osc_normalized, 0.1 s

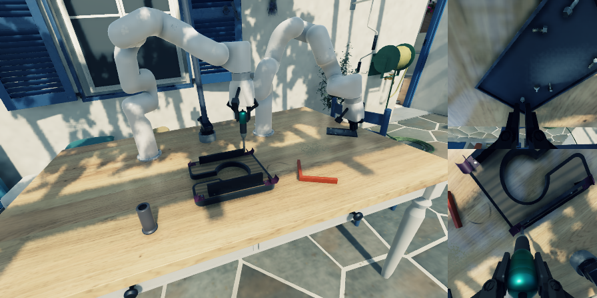R 294 113 213, -1 0 -100, -60 -80 0, 36. L 275 766 37, 0 27 -96, -100 -1 0, 8. Camera 1072 -184 487, -86 22 -46, 29 95 -8

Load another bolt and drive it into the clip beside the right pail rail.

[0.000, 0.001, -0.006, 0.000, 0.000, 0.000, 1.00, 0.000, 0.003, -0.006, 0.000, 0.000, 0.000, 0.80]
